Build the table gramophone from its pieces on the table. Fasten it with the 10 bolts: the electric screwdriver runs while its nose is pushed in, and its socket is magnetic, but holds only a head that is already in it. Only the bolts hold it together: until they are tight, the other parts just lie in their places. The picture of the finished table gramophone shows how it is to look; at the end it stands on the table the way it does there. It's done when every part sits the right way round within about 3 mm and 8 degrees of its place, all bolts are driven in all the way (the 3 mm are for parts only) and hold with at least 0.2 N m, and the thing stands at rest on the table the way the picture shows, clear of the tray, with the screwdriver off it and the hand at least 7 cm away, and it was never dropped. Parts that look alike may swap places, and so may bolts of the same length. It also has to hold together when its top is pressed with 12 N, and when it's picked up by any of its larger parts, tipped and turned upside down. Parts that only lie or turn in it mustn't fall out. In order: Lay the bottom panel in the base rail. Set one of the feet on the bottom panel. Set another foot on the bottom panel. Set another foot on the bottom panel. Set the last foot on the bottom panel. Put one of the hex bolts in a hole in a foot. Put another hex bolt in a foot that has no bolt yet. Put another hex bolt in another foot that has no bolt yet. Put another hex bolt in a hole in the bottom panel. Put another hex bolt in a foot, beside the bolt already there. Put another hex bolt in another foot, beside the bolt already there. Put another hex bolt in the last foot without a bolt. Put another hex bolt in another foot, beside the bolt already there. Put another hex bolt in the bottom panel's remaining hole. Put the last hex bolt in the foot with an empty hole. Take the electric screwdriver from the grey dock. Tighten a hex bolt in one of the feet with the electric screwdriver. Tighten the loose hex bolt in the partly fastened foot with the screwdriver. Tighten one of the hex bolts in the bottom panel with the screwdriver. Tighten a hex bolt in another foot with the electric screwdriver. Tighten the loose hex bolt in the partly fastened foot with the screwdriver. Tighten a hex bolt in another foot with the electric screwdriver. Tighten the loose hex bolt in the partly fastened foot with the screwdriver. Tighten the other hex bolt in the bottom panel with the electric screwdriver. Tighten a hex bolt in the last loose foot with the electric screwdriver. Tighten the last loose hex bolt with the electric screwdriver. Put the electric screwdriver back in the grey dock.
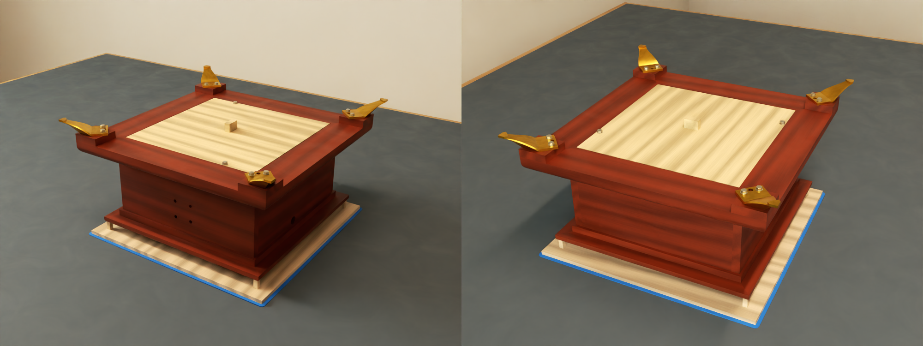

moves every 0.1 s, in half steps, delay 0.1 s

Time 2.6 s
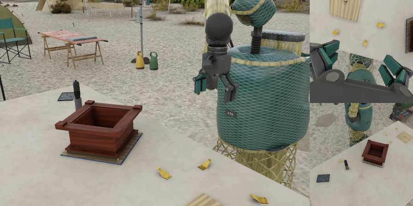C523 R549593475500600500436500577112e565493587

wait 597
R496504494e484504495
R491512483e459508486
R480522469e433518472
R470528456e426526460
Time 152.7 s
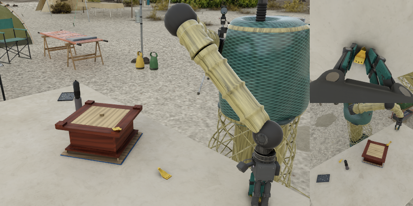C523 R584668439500600500510500600033e522533508

hold
hold
hold
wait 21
R498490502
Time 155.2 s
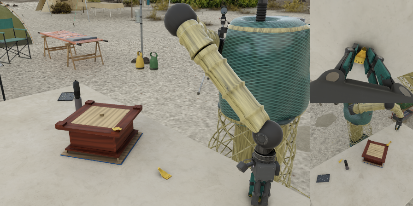C523 R584668439500600500510500600028e522533508

R492476502
R482464507500498500500e479478519
R467460512500496500500
R449460519500494500500e456474536
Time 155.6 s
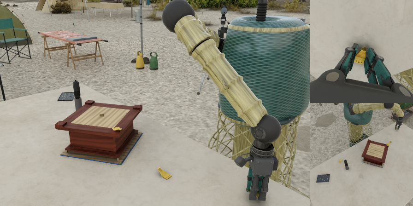C523 R581662440500600500509500600028e520530510

R435460525500494500500
R420460528500494500500e437476555
R412460529502492500500
R406460533502492500500e429480564
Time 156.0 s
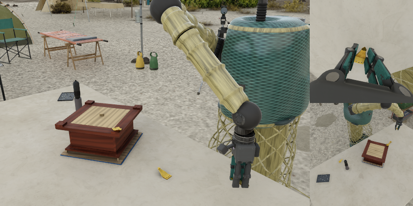C523 R566654446500600499504501600028e509523520

R406458533502492500500
R406460535500492500500e434482569
R406462535500490502500e436486573
R406460533502492502500
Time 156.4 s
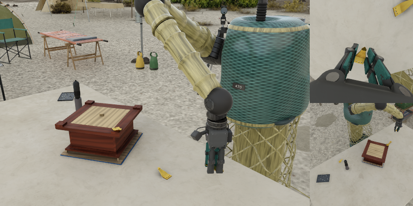C523 R546645454500600499497501600028e494519535

R406458531502492500500e444490573
R406458529502492500500
R404460531500492500500e450496575
R404456533500492502500
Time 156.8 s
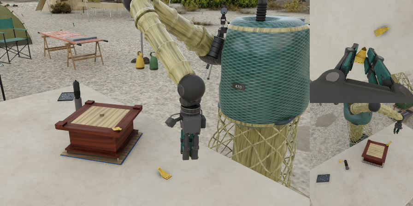C523 R525636461500600500491500600028e482516552

R404452535502490502500e456496580
R408454533502492500500
R408460531500492500500e462502572
R408462531500492502500
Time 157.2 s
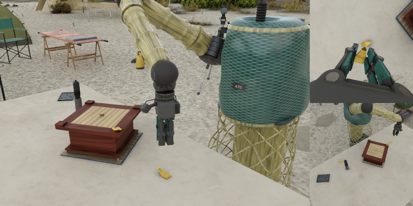C523 R505627469500600499484501599028e473516569

R408464531502492502500e470506567
R406468533502490500500
R404476535500490500500e473514563
R404484537500492500500
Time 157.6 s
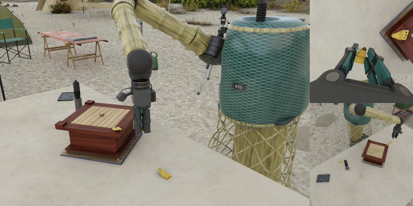C523 R484619476500600499477501597028e466517585

R402492537500492502500e475522555
R400496535502490502500
R400500537502490502500e478526547
R400498537500492500500
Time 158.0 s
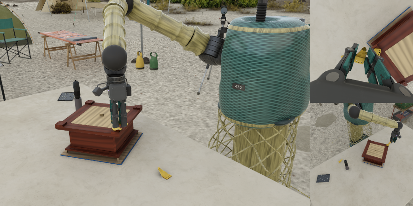C523 R463618484500600500471500596028e461521597

R400500541500492500500e480526547
R402500539500492502500
R402498535500490502500e486524533
R400500533500490502500
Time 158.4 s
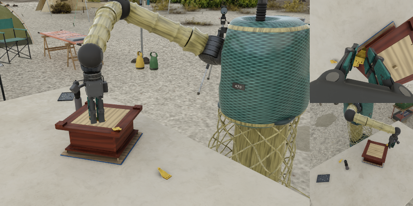C523 R441618493500600499465501594028e457527608

R400506533502492502500e487528521
R402508535502492502500
R404510537500490500500
R406508537500490500500e489526517
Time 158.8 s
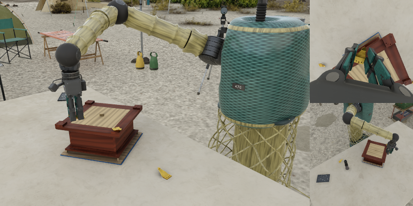C523 R419619501501600500458500591028e454533613

R408508535500492502500
R418510528500494502500
R433514523500494502500e492524500
R455518514
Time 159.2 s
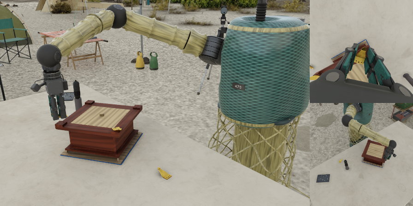C523 R400621509501600500453501588028e452538615

R476524507500498502500
R492516502
hold
hold
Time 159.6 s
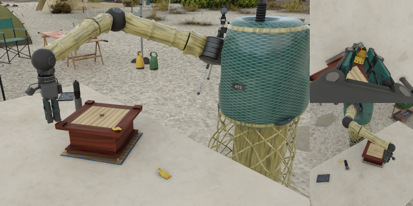C523 R395626511500600500451500587028e451542614

R502498500
hold
hold
hold
hold
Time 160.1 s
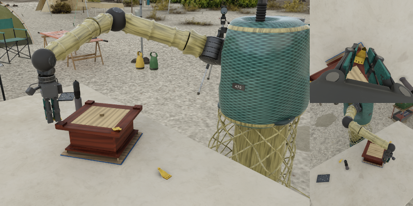C523 R395625511500600500451500587028e451542615

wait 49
R502500500
R508504504500498500500
R514510509
R514514509
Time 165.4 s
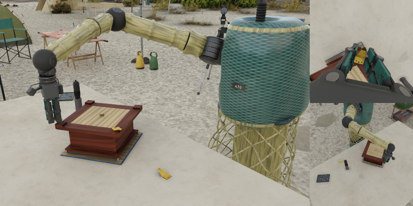C523 R396626511500600500451500587028e451542615

R510516505
R506514500
R502508500
R500504500
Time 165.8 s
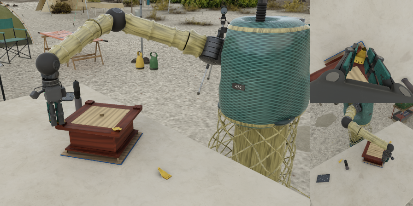C523 R398630512500600500451500587028e450542616

R500504500
hold
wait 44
R502502500500500502515
R502502500500500502509
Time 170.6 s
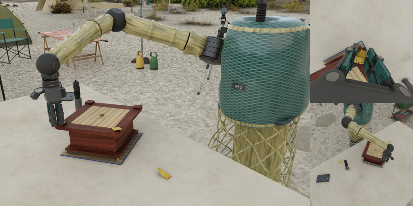C523 R398630512500600500451500587028e450542616

hold
hold
R500502500
hold
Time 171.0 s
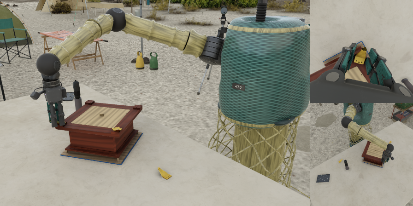C523 R398630512500600500451500587037e450542616

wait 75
R500496500
R500482500e500500504
R506466496500502500500
R520452493500506500500
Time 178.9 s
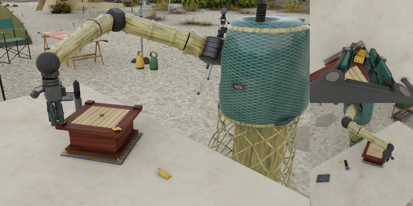C523 R398628512500600500451500587037e450542617

R539450488500510500504
R559460483500518500500
R577474476500524500500e508474500
R592488471500530500500
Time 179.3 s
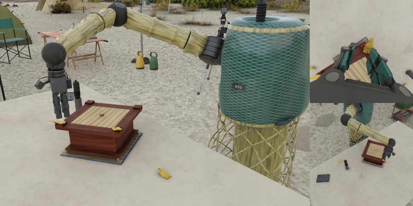C523 R407619509499600499460500592041e453536618

R600498467500532498500
R602500469500532498500e511474483
R602500469500534498500
R600500469500534498500e513472475
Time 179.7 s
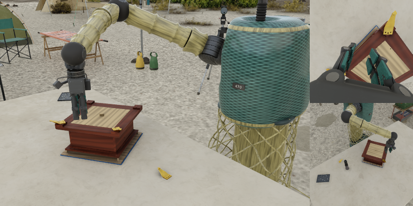C523 R428618502499600500483500599041e455530616

R600498467500532498500
R600498467500532500500e516472467
R600498467500534500500
R600498467500534498500e522468459
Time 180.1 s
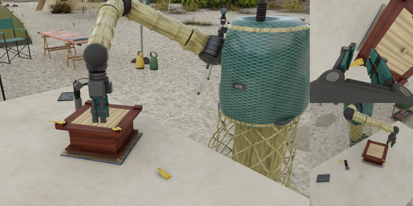C523 R450619495499600500508500600041e458523610

R598502467500532498500
R598512467500532498500e523474451
R594528469500530500500
R586546472500528500500e517490443
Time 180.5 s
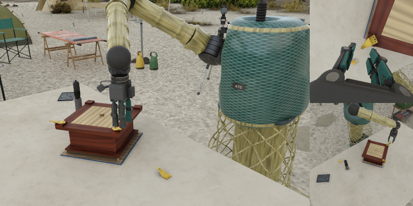C523 R471620488499600500533500595041e463516599

R575560476498526498500
R569570478498524498500
R565576477500522500500e516510429
R567578475500522500500
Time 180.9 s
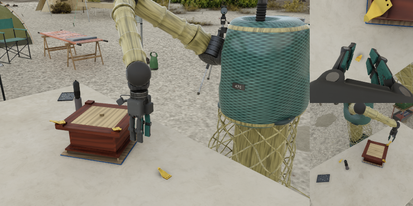C523 R487634482499600500550500587041e467514586

R563578477498522498500
R559574481498520498500e520518431
R551570485500516500500
R543562488500512500500e517520445
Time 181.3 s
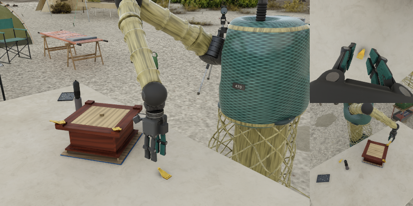C523 R500650477500600500563500578041e472518569

R530552492498510500500
R516540497
R508526498e499514486
R504512500
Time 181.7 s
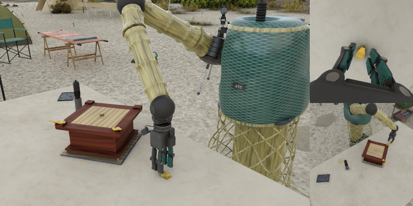C523 R505661476500600500567500574041e475521559

R500502500500500500500
hold
hold
hold
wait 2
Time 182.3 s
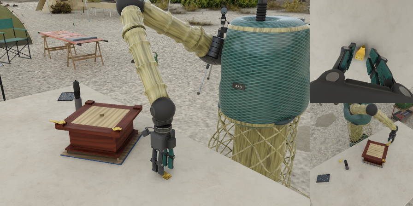C523 R506662476500600500567500574041e474523558

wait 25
R500502500
R502510500
R502518500
R502522498
R502520498500500500494
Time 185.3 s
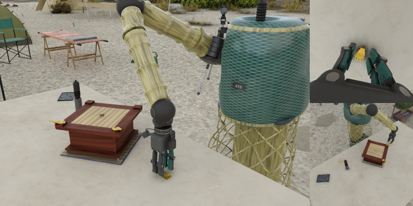C523 R506664476500600500567500574041e474523557

R500516500
R500512502
hold
R500502500
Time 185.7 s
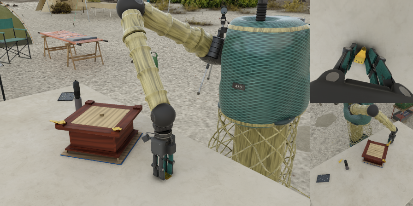C523 R506668476500600500567500574035e475525555

R500502500500500500497
hold
R500502498500500500488
hold
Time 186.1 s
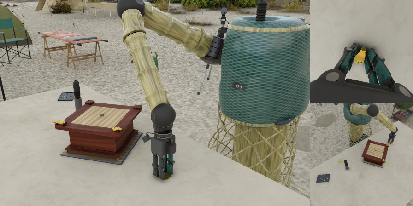C523 R506668476500600500567500574032e475525555

hold
hold
hold
R500502500500500500490
hold
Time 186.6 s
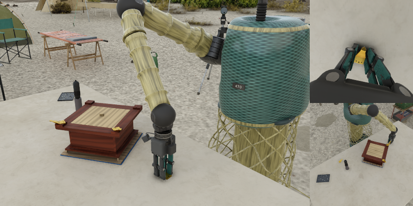C523 R506668476500600500567500574028e475525555

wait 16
R500500500e496504504
R498488500
R498474504
R494458508500502500500e497478528
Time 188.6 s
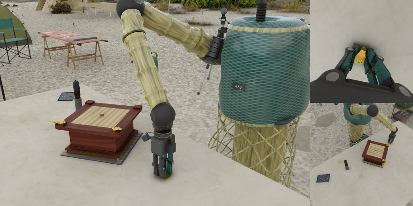C523 R506666476500600500567500574028e474525556

R487452515
R477446523500502500500e489470552
R470438530
R466428540500504500500e484464577
